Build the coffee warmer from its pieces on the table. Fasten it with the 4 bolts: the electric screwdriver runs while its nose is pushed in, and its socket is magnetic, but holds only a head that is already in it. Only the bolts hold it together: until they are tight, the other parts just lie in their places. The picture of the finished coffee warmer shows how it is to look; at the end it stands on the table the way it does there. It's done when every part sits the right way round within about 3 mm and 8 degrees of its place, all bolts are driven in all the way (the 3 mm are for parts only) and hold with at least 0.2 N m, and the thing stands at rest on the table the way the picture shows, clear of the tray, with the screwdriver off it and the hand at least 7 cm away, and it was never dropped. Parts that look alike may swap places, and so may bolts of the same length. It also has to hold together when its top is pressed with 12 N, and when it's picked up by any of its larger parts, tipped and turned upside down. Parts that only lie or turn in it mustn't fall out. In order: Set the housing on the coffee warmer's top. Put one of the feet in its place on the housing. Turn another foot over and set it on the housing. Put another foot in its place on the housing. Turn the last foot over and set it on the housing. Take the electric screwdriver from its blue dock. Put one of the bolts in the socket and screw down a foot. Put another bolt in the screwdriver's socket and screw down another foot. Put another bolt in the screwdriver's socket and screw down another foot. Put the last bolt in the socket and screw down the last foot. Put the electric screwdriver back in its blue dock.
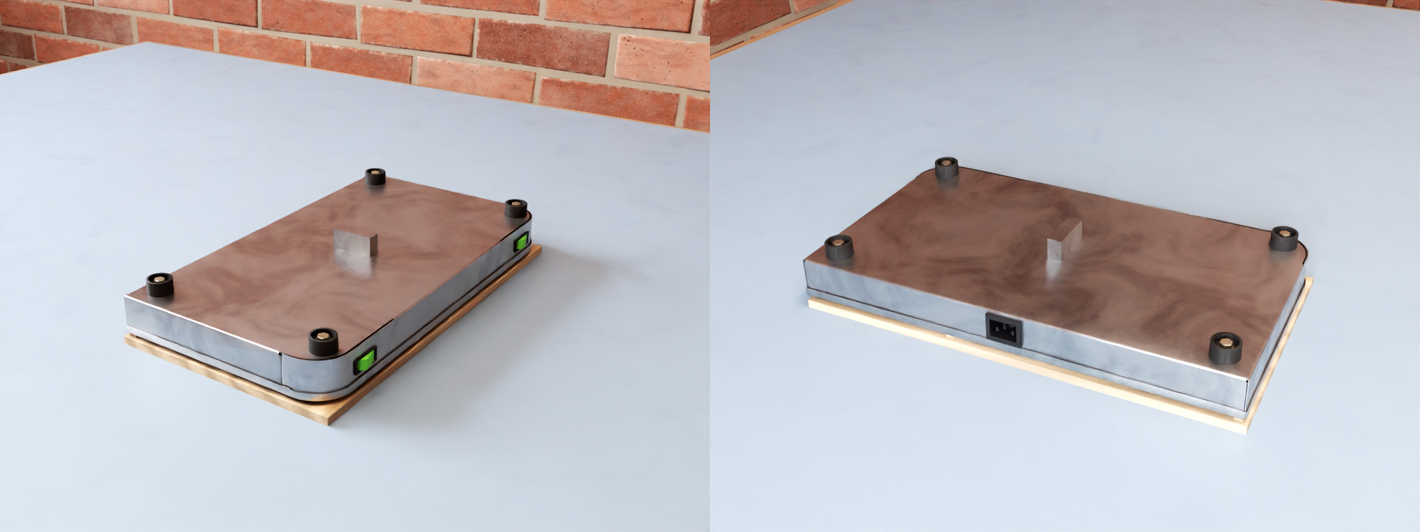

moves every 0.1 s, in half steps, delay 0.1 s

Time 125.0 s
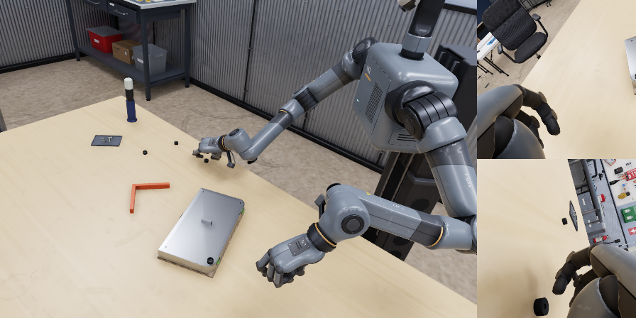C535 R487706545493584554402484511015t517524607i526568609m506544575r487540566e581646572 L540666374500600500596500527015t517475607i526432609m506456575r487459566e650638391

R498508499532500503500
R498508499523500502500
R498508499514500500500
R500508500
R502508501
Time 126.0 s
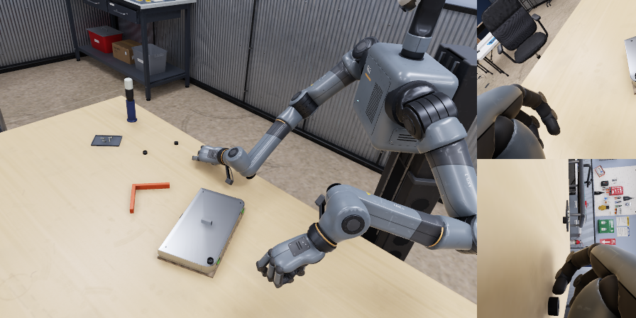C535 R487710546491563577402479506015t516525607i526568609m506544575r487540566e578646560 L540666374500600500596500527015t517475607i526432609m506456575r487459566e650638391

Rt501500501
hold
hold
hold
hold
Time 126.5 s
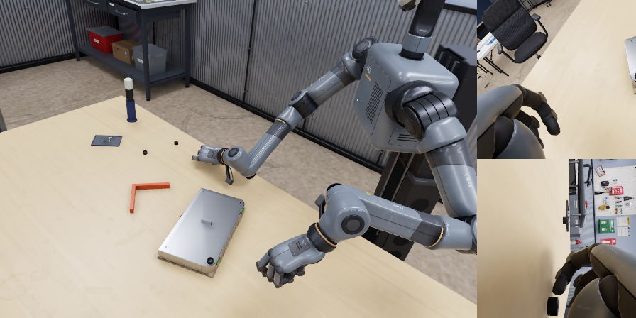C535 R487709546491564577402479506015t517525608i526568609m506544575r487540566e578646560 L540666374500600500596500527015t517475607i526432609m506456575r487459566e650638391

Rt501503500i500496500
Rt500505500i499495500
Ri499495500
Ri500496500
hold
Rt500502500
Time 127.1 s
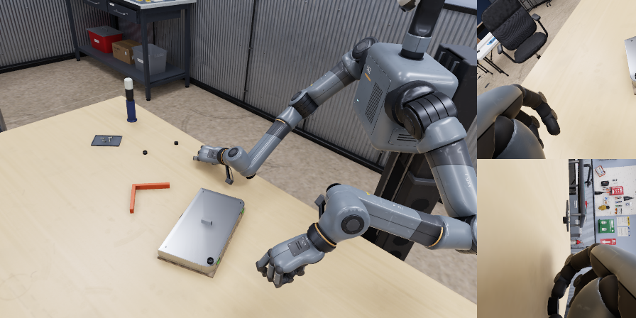C535 R487710546491564577402479506007t517529608i525562609m506544575r487540566e578646560 L540666374500600500596500527015t517475607i526432609m506456575r487459566e650638391

R500498500497500500500t500498499i500499499
R500498500490500500500t501501499i500496498m500500498r500500499
R500496503481500499500t501503498i500494497m500500497r500500497
R500494503471500497500t501505498m500500497
R500494503465500498500t501506498i500495498m500500497r500500497
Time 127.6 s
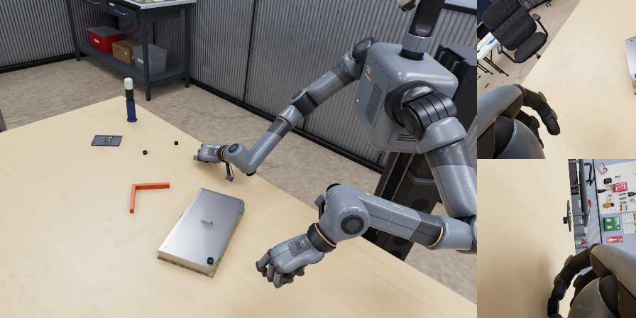C535 R487709546491571570402481508006t517529607i525559608m506544573r487540564e579646564 L540666374500600500596500527015t517475607i526432609m506456575r487459566e650638391

R499496502463500496500m500500497r500500497
R499496502463500496500m500500497r500500497
R499498502462500498500i500494498m500500497r500500497
R500500503462500498500i500495498m500500497r500500497
R500500503462500498500t501504499m500500497
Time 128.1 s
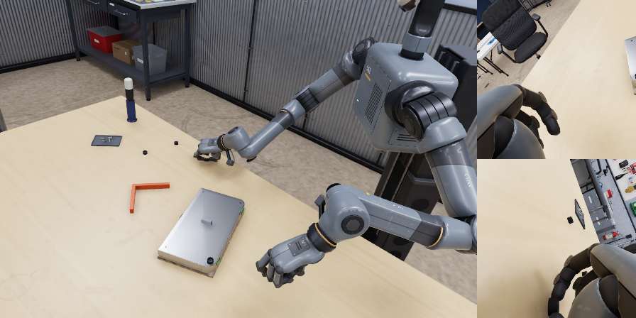C535 R486709545494591542402487513005t517530607i525559609m506544568r487540560e584647574 L540666374500600500596500527015t517475607i526432609m506456575r487459566e650638391

R500500503465500498500t501503499i500496499m500500497r500501498e517498531
R499500504465500498500i500497499
R500500503462500498500t500502499i500498499r500502500
R500500500462500498500t500501500i500498499m500500502r500501502
R500500503463500496500m500500503r500500503
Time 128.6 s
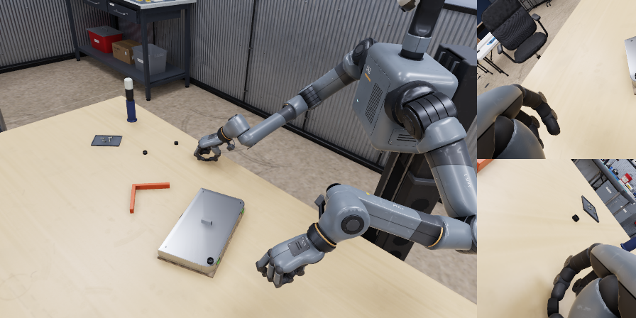C535 R487709545496599512402494516006t517530607i525559609m506544565r487542558e589647582 L540666374500600500596500527015t517475607i526432609m506456575r487459566e650638391

R499500502463500496500i500499499m500500504r500499503
R500502503462500498500t501501500m500500504r500499503
R499502502462500498500r500499503
R499504502463500496500t501502499
R500504503463500496500t501503499i500497499r500501500e503490520
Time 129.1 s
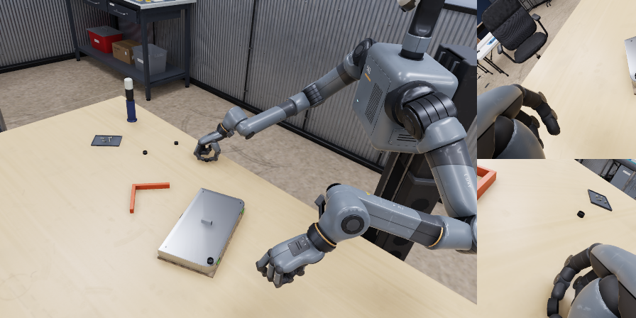C535 R487710544499597475401503517007t517529608i525560609m506544570r487541563e593647586 L540666374500600500596500527015t517475607i526432609m506456575r487459566e650638391

R500504503465500498500m500500498r500501498
R499504502474500499500t500504499i499496499m500500497r500500497
R500504500481500499500m500500497r500500497
R500504500488500499500m500500497
R500504500t501502499i500498499m500500499
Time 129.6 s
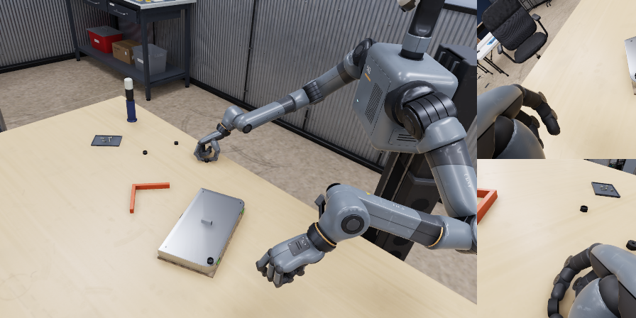C535 R487711543501588452402509515006t517530607i525559609m506544567r487541560e594645590 L540666374500600500596500527015t517475607i526432609m506456575r487459566e650638391

R500504500t501501500i500499500m500500501r500500501
Rt500499500i500501500
Rt500498500i500502500
Rt500498500i500502500
Rt500497500i500503500
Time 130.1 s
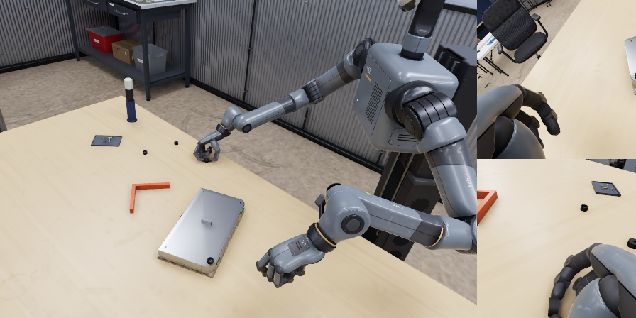C535 R487711543501587451402509515008t517528607i525561609m506544568r487541560e593645590 L540666374500600500596500527015t517475607i526432609m506456575r487459566e650638391

Rt500494501i501507500m500500502r500499502
Rt500494501m500500504r500498504
Rt500495501m500500505r500499506
Rm500500504r500501505
Rt501498500m500500503r500500504
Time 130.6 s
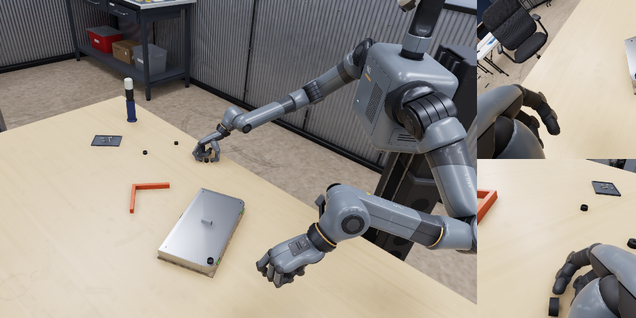C535 R487711543501587451402509515018t517521608i526568609m506544572r487540565e593645590 L540666374500600500596500527015t517475607i526432609m506456575r487459566e650638391

Rr500500503
Rt500501500
Rt500504500r500501502
Rr500501501
hold
Rr500501500
Rr500501499
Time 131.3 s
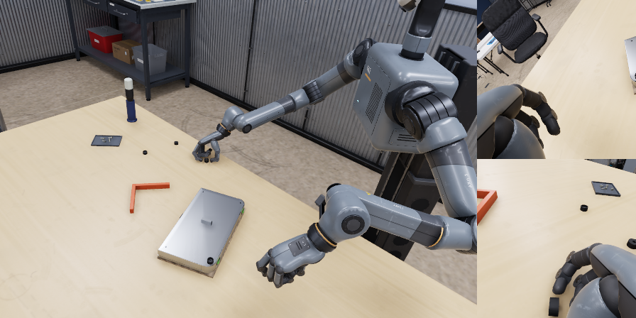C535 R487711543500587451402509515015t518524608i526568609m506544574r487541568e594645590 L540666374500600500596500527015t517475607i526432609m506456575r487459566e650638391

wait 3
R500500500503500500500r500499499
R501500498512500501500
R501498496523500502500
R500498493530500502500
R500496493535500502500
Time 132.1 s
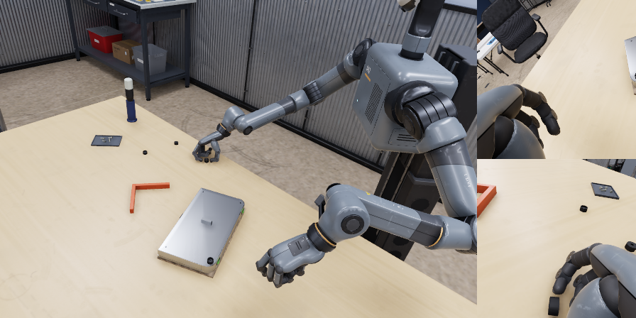C535 R487711543500591459402507516015t518525608i526568609m506544574r487540567e594646589 L540666374500600500596500527015t517475607i526432609m506456575r487459566e650638391

R499496494537500504500
R499496494538500505500
R499496494539500503500
R500496493538500502500
R501498496538500502500e481496482
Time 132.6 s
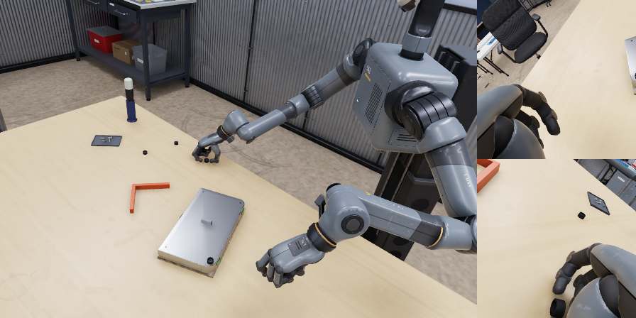C535 R487710543497600492401499517015t518524608i526568609m506544574r487540567e591648583 L540666374500600500596500527015t517475607i526432609m506456575r487459566e650638391

R501500496537500504500
R500498497537500504500
R501500498538500502500
R500498500538500502500
R500500497538500502500
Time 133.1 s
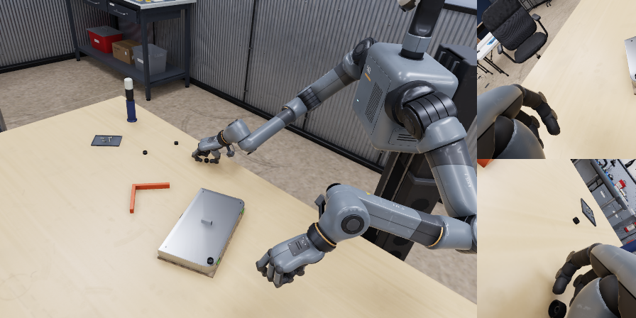C535 R487710543495596526402490515015t518524608i526568609m506544574r487540567e586647577 L540666374500600500596500527015t517475607i526432609m506456575r487459566e650638391

R500500497538500502500
R501500496537500504500
R501500496537500504500
R501502498536500501500
R501502498536500501500
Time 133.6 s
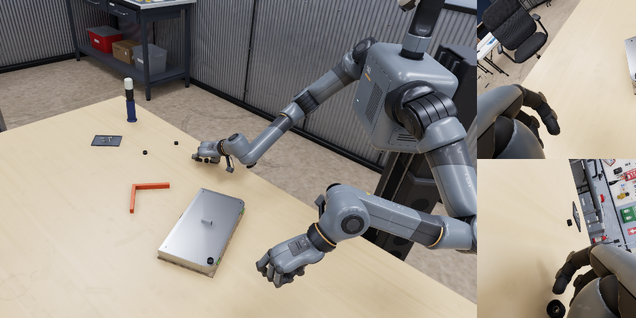C535 R486709544492583555402484511015t518524608i526568609m506544574r487540567e581647568 L540666374500600500596500527015t517475607i526432609m506456575r487459566e650638391

R501504498532500503500
R500502497525498503500
R500502500516500501500
hold
hold
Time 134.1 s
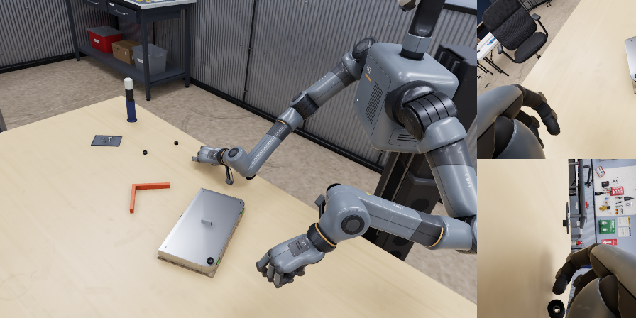C535 R486709544491564576402479506015t517524608i526568609m506544574r487540567e578646559 L540666374500600500596500527015t517475607i526432609m506456575r487459566e650638391

hold
Rt500505500i500495500
hold
Ri499495500
Ri500496500
Rt500501500
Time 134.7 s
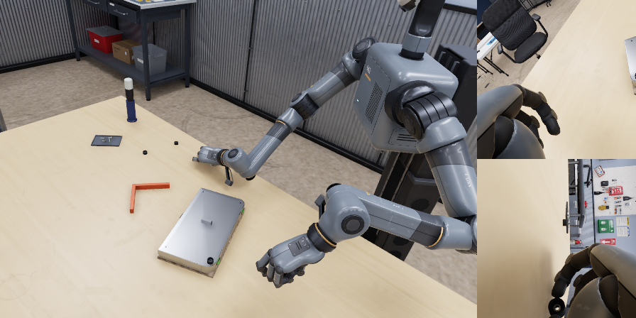C535 R486709544491564577402479506009t517528608i525564609m506544574r487540567e578646558 L540666374500600500596500527015t517475607i526432609m506456575r487459566e650638391

Rt500502500
R500498500496500499500t500498499
R500496500487500498500t500500498i500497498r500500499
R500494503477500498500t501503498i500495497m500500497r500500497e504498539
R500492503468500497500t501505498i500494497
